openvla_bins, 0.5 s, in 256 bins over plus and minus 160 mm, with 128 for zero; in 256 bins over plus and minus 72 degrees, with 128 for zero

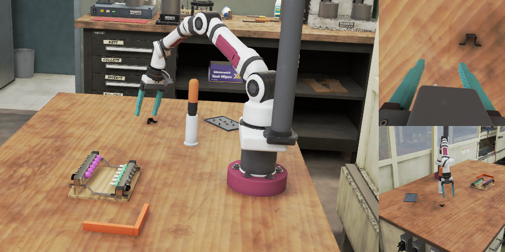R -155 -49 1999, -25 89 38, 82 -1 57, 60. Camera 652, 5 -95 -31

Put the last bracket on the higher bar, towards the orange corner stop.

142 126 168 144 125 126 192
